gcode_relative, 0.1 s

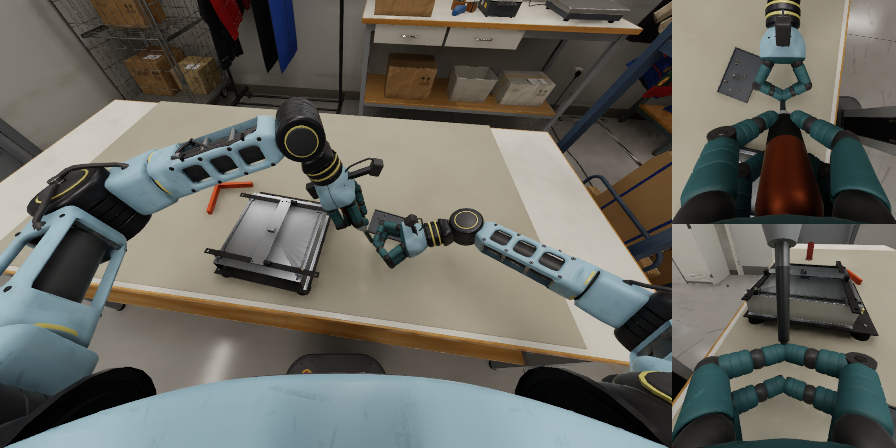R 410 -95 93, 0 91 -42, 100 0 0, 0, tips 19 -4 109, 19 5 109, -19 6 107, -19 -5 110. L 409 -42 223, -2 -41 -91, -100 1 2, 11, tips 19 14 130, 19 -13 130, -19 -4 129, -19 5 129. Base. Head 0 55. Camera 126 -1 607, 57 0 -82, 0 -100 0

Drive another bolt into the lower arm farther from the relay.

T1 G91 G1 X0.0 Y1.5 Z0.5
T2 G91 G1 X0.0 Y0.0 Z0.0 A0.0 B0.0 C0.0 S0.2
